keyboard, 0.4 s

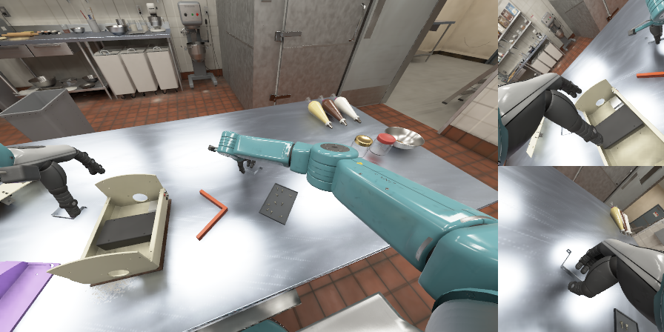R -11 506 495, 0 100 0, 56 0 83, 30, tips 15 24 124, 21 69 125, 4 69 125. L -346 282 216, 0 100 1, 21 1 -98, 94, tips 15 8 124, 21 -101 126, 4 -101 125. Base. Head -18 45. Camera 526, 0 71 71, 100 0 0

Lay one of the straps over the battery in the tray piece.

R> f4 x1 L> x1
